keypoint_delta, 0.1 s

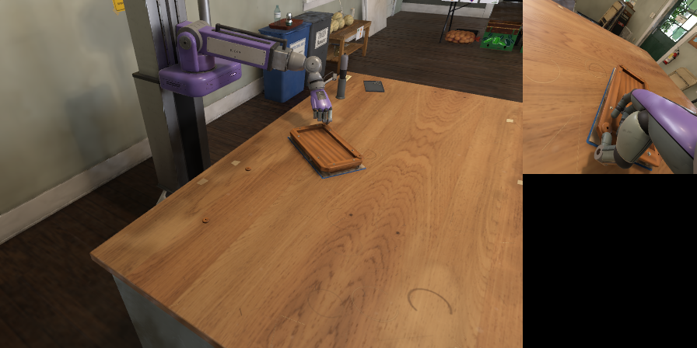R 248 647 1280, 6 100 5, 19 4 -98, 13, tips 18 25 104, 17 70 106, 7 36 87, -8 31 78, -18 32 70. Base. Camera 698, -1 58 82, 100 2 0

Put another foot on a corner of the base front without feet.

R497492496499500503500500494t500500500i500501500m500500500r500500500l500500501 B500500500
